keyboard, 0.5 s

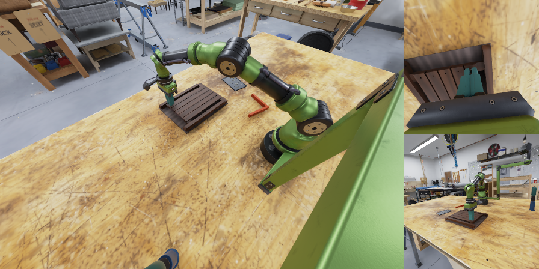R -164 482 545, 0 100 2, -69 -1 72, 5. Camera 536, 0 82 57, 100 0 0

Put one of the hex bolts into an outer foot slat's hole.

> f2 w1 z14
